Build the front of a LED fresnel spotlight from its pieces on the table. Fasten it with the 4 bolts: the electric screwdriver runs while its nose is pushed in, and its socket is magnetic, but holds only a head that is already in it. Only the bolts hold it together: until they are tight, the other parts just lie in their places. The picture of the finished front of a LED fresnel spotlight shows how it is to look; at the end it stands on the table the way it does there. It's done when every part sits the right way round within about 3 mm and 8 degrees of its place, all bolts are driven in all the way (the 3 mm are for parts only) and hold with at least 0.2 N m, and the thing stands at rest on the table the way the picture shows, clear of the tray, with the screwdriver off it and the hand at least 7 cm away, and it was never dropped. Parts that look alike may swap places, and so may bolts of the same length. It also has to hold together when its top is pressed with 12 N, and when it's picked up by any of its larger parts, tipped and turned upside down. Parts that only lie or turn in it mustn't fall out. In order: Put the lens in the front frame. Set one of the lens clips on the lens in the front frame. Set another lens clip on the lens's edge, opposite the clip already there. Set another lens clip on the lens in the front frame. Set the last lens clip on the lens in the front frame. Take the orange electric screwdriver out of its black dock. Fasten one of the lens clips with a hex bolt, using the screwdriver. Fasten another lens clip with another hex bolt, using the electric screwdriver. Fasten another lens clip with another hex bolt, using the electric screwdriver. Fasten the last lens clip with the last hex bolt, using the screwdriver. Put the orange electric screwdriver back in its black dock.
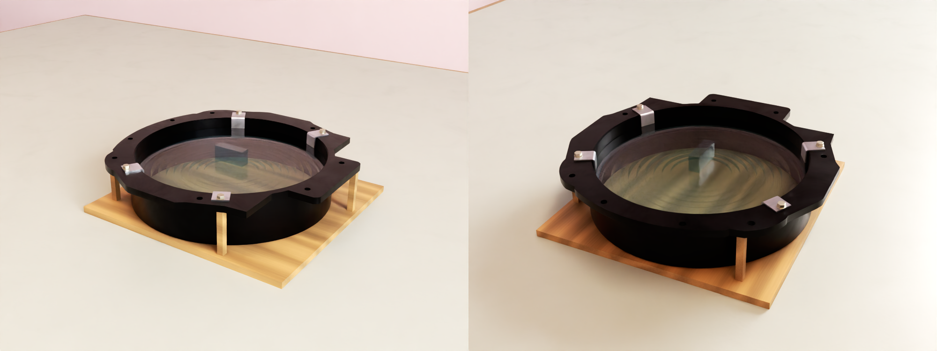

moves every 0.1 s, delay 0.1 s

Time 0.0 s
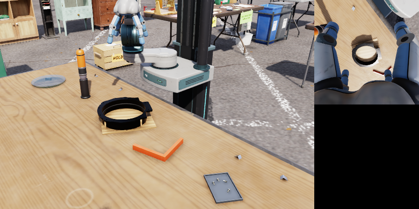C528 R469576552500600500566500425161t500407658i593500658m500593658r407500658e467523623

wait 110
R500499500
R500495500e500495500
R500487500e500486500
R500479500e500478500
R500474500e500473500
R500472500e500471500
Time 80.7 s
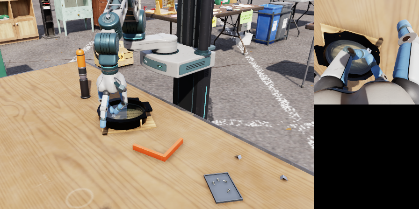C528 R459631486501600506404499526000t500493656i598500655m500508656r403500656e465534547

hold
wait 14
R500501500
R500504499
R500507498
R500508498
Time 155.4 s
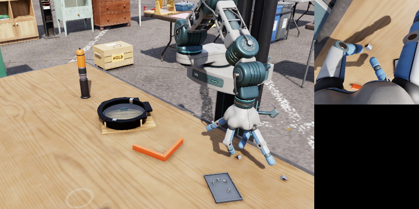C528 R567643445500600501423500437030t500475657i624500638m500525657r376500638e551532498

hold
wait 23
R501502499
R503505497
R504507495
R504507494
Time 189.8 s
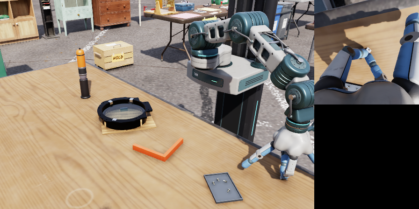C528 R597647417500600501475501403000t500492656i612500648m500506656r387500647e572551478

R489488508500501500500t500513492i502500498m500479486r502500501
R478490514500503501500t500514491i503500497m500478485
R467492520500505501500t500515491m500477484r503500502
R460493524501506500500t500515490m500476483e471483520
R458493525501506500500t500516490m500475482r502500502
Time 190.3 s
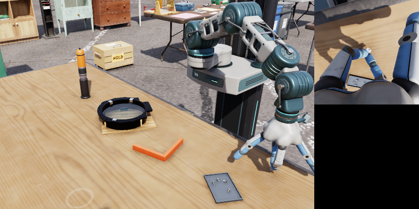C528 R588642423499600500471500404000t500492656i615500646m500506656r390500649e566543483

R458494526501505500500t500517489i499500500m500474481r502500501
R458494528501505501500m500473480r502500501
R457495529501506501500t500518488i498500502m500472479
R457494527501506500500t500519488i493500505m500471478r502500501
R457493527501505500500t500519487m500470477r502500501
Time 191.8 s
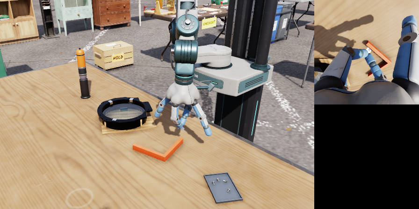C528 R521632465498600503444501417000t500492656i607500651m500506656r399500654e526520520

R459493526500506501500t500526481i496500502m500461465r502500501
R459493528500506500500i497500501r502500501
R459494528501505500500i497500501r502500501
R459494527501505501500i496500502
R459495526501506501500
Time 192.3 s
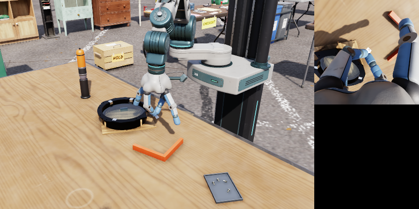C528 R496628481498600503434501425000t500492656i601500654m500506656r401500655e515517532

R467500521500505501500
R478506515500503501500
R488510509i499500500
R495510504
R499506501
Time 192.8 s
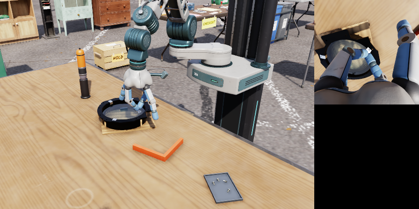C528 R481629491497600504429501429000t500492656i598500656m500506656r402500655e509518538

R501502500
hold
hold
R500500500
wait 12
R500501500
R500503499
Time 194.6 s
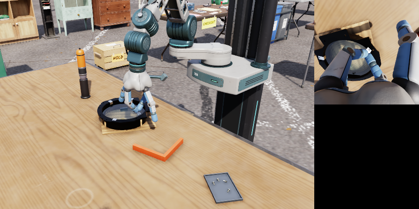C528 R481631491496600504429500429000t500492656i597500656m500506656r402500655e509518537

R501506499
R500507499
R500507500
R499505501
R500504501t500526480
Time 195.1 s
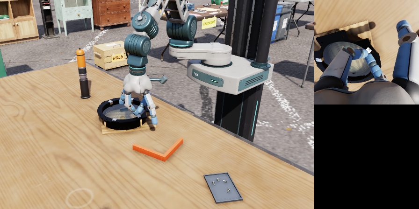C528 R481634491496600504429500430000t500492656i597500656m500506656r402500656e508520535

R500505501
R500504500
hold
hold
hold
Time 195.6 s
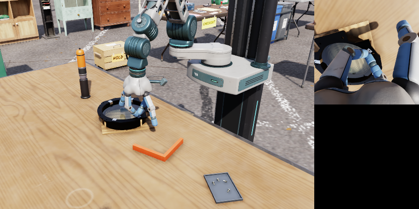C528 R481635491496600504429500429000t500493655i597500656m500506656r402500656e508520535

hold
hold
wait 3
Rt500520485i504500498m500468472r497500498
Rt500504495i513500493m500489490r486500492
Rt500487501i520500488m500512500r477500485
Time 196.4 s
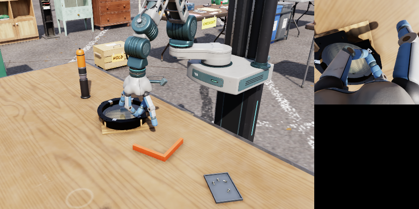C528 R481635491496600504429500429000t500493655i597500656m500506656r402500655e508520535

Rt500484502m500519502
Rt500486503i513500491r486500489
Ri510500492
hold
hold
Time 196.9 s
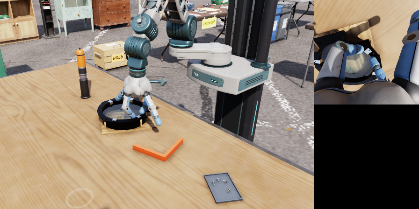C528 R481635491496600504429500429028t500476657i620500641m500523657r377500639e508520535

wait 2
Rm500501501
R500499500
R500495500
R499491501
R497488504
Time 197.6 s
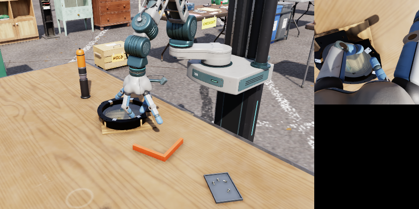C528 R481634491496600504429500429030t500476657i624500638m500525658r376500638e508520535

R495485507
R494486506
R495491505
R497496502
hold
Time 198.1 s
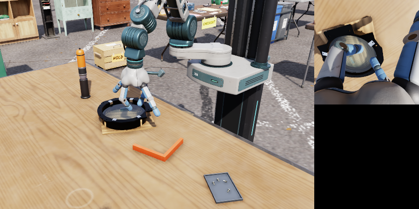C528 R478628494496600504429500429030t500476657i624500638m500525658r376500638e509517540

R500499500
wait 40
Rt500499501
Rt500488504i495500504m500511503r505500504
Rt500465507i486500511m500534506r515500511
Rt500450503i476500516m500555502r524500516
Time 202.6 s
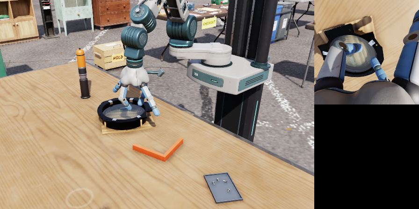C528 R478627494496600504429500429044t500468660i621500641m500531660r379500640e509517540

Rt500450496i475500514m500556496r525500515
Rt500464493i482500509m500539493
hold
Rm500507498r504500502
hold
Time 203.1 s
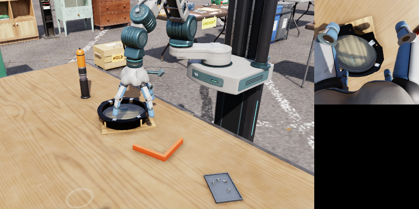C528 R478627494496600504429500429161t500408658i595500657m500591658r405500657e509517540

Rm500501500
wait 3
R499498501500501500500t500506500i493500500m500494500r506500500
R494487506500503500500t500512500i487500500m500488500r512500500
R488475512499505500500t500512500i488500500m500488500r512500500
R484465517499506500500t500511500i488500500m500489500r511500500
R482460519500507499500t500512500i488500500m500489500r511500500
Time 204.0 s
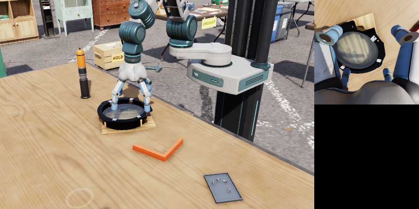C528 R476622496496600504426500432147t500418658i583500657m500583658r417500658e509515544

R481458519500508499500t500512500i488500500m500489500r511500500
R481457519500508500500t500511500i488500500m500489500r511500500
R481456520500508500500t500511500i488500500m500489500r511500500
R481457521500508499500t500512500i488500500m500489500r511500500e502497520
R480460523500508499500t500512500i488500500m500489500r511500500
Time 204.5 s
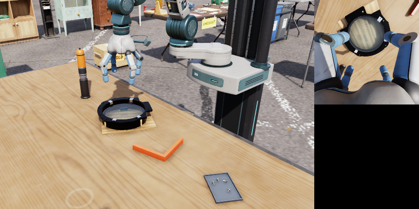C528 R466599506497600503417499444113t500435658i566500657m500567658r433500658e511509557

R479463525500508500500t500511500i488500500m500489500r511500500
R474472526500508500500t500505500i495500500m500489500r511500500
R470484530500508500500t500504500i495500500m500495500r505500500
R466494535500509499500i497500500m500495500r505500500
R465498537500509499500t500507499i490500499m500492499r508500499
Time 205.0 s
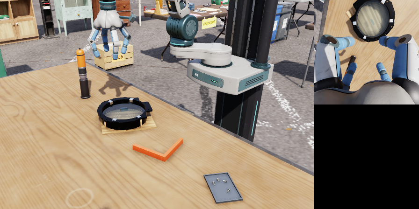C528 R453582520498600502410499456085t500449658i553500658m500552658r448500658e510509564

R465500538499508500500t500513497i481500496m500481496r519500496
R465501539499508501500t500499500i501500500m500500499r500500499
R465501538500508500500i506500501m500505501r495500501
R465500537500508500500
R464501537500508500500m500504501r496500501
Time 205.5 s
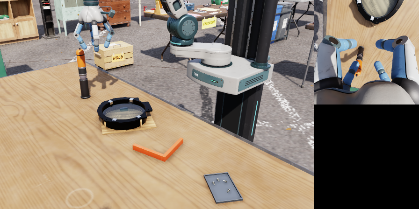C528 R433582541500600501404500471073t500453657i545500657m500545657r455500657e500512569

R464501538500508500500e473517511
R465502535500507500500
R469501532500507501500
R478501522500505501500
R487500513500503501500
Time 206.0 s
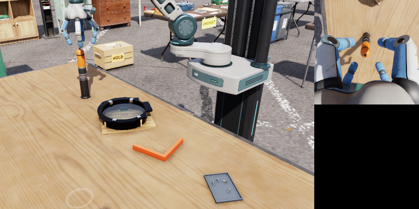C528 R416582558501600500401501484079t500451657i549500657m500549658r451500658e485521574

R494500506
hold
hold
hold
hold
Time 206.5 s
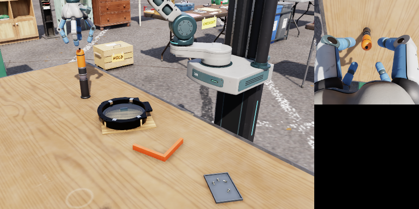C528 R411582564500600500401500488079t500451657i549500657m500549658r451500658e482524574

hold
hold
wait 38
R501505499
R501512499
R501518499
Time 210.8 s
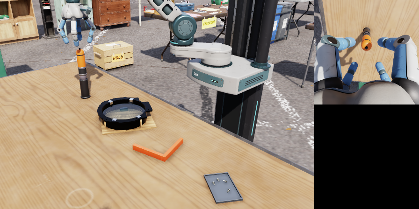C528 R411583563500600500401500488079t500451657i549500657m500549658r451500658e482523574

R502523499
R502527499
R501529499
R500530499
R500530501
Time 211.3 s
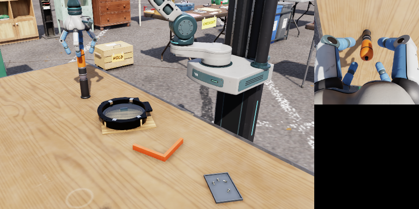C528 R412596563500600500401500488079t500451657i549500657m500549658r451500658e482524576

R501530502
R500529502
R500524500
R500518500e497507503
R500511500
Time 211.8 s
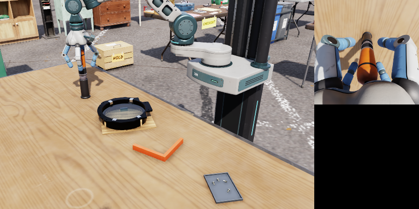C528 R412612563501600500401501487079t500451657i549500657m500549658r451500658e480527576

R500507500
R500505499
R500503499
hold
R500501500t500505500i495500500m500495500r505500500
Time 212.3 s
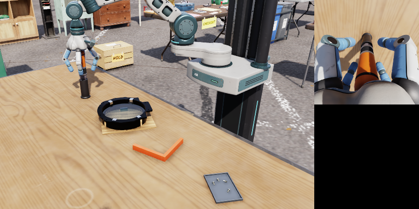C528 R412616563500600500401500487079t500451657i549500657m500549658r451500658e479528577

hold
Rt500505500i495500500m500495500r505500500
Rt500505500i495500500m500494500r506500500
Rt500505500i495500500m500494500r506500500
Rt500505500i495500500m500494500r506500500
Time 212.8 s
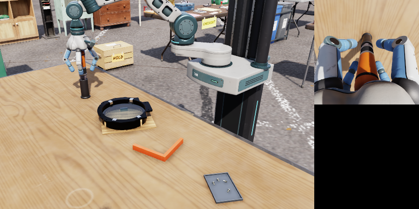C528 R412616563500600500401500487068t500457658i543500658m500544658r457500658e479528577

Rt500505500i495500500m500494500r506500500
Rt500505500i495500500m500494500r506500500
Rt500505500i495500500m500494500r506500500
Rt500505500i495500500m500494500r506500500
Rt500505500i495500500m500494500r506500500
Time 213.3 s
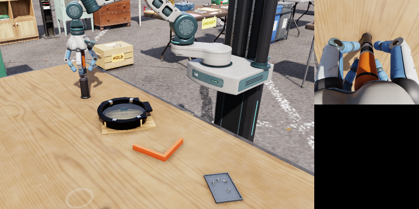C528 R412616563500600500401500487050t500465658i536500657m500534658r466500658e479528577

Rt500505500i495500500m500494500r506500500
Rt500505500i495500500m500494500r506500500
Rt500505500i495500500m500494500r506500500
Rt500505500i495500500m500494500r506500500
Rt500503500i495500500m500500499r501500499
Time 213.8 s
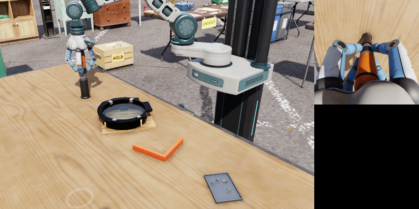C528 R412616563500600500401500488035t500473658i529500657m500527658r474500658e479528577

Rt500507497i491500496m500488495r511500495
Rt500518490i474500486m500471484r528500484
Rt500528483i460500473m500457471r542500471
Rt500529482i458500470m500455467r544500468
Rm500456468
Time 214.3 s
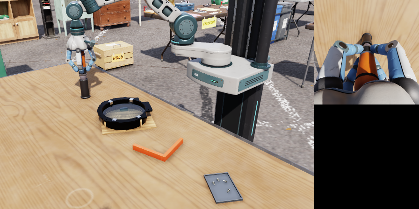C528 R412616563500600500401500488030t500476656i525500657m500524657r477500657e479528577

Rm500456468
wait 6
Rt500528483
R500497499
R500493499
R500487499
R500481500
R500477501
R500474500
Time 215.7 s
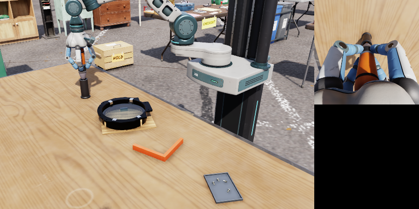C528 R412611563500600500401500487029t500476656i525500657m500524657r477500657e480527576

R500472500
R501471500
R501470501
R500468501
R499469500
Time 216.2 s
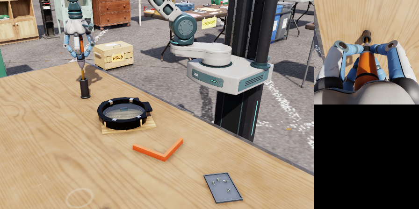C528 R412597563500600500401500487029t500476656i525500657m500524657r477500657e483524576

R499470499
R500476499i458501470r543501469
R501483499i458501470r543501469
R501490499i458501470m499456468r543501469
Ri458501470m499456468r543501469
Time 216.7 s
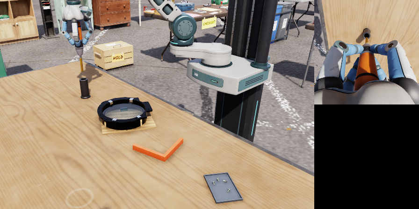C528 R412583563500600500401500487029t500476656i525500657m500524657r477500657e483523575

Ri458501470m499456468r543501469
Ri458501470m499456468r543501469
Ri458501470m499456468r543501469
Ri458501470m499456468r543501469
Ri458501470m499456468r543501469 B496500500
Ri458501470m499456468r543501469 B485500500
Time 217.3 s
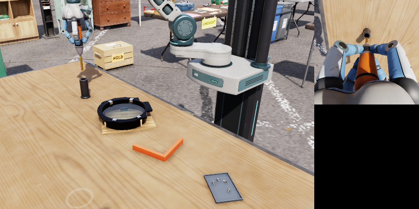C528 R412582563500600500401500487029t500476656i525500657m500524657r477500657e483523574

Ri458501470m499456468r543501469 B470500500
Ri458501470m499456468r543501469 B457500499
R502497503i458501470m499456468r543501469 B449500499
Ri458501470m499456468r543501469 B445500499
Ri458501470m499456468r543501469 B445500499
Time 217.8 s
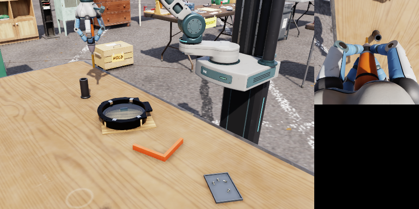C528 R423583573500600500401500488029t500476656i525500657m500524657r477500657e497523586

Ri458501470m499456468r543501469 B449500499
Ri458501470m499456468r543501469 B458500500
R499499498i458501470m499456468r543501469 B470500500
R499500497t500528484i458501470m499456468r543501469 B484500500
Ri458501470m499456468r543501469 B496500502
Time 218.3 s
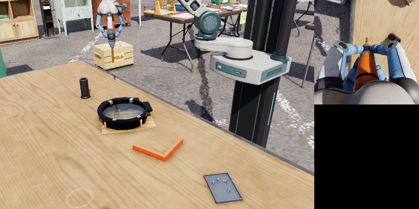C528 R445582592500600500401500488029t500476656i525500657m500524657r477500657e516523603

R500500495i458501470m499456468r543501469 B501500508
R501499489500499499500i458501470m499456468r543501469 B501500517
R504498482500497500500i458501470m499456468r543501469 B500500526
R504498479500496500500i458501470m499456468r543501469 B500500533
R505498479500496500500i458501470m499456468r543501469 B500500539
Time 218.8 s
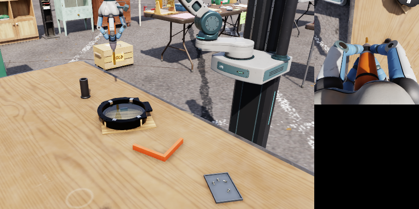C528 R447583581500600500402501482029t500476656i525500657m500524657r477500657e517523597

R505499481500497500500i458501470m499456468r543501469 B500500546
R506498482500497500500i458501470m499456468r543501469 B500500553
R506498482500497500500i458501470m499456468r543501469e501502495 B500500558
R507499484500497500500i458501470m499456468r543501469 B500500563
R507499488500497500500i458501470m499456468r543501469 B500500568
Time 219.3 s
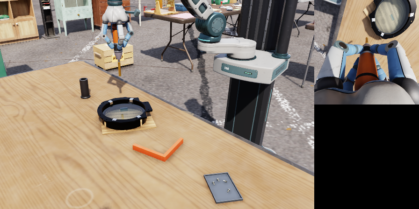C528 R460582540501600500409501458029t500476656i525500657m500524657r477500657e523523574

R507497488i458501470m499456468r543501469 B500500573
R507497489500498500500i458501470m499456468r543501469 B500500576
R506498492499498500500i458501470m499456468r543501469 B500500578
R505499494i458501470m499456468r543501469 B500500580
R505498496500499500500i458501470m499456468r543501469 B500500581
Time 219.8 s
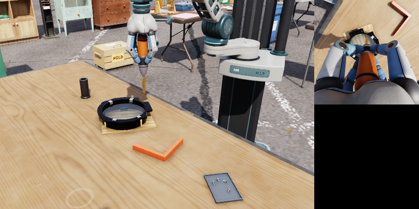C528 R491583494500600501428501431029t500476656i525500657m500524657r477500657e539523548

R504498497i458501470m499456468r543501469 B500500581
Rt500527484i458501470m499456468r543501469 B500500581
R500499501i458502470m499456468r543502469 B500500579
R498499502i458502470m499456468r543502469 B500500577
R496498503i458502470m499456468r543502469 B500500574
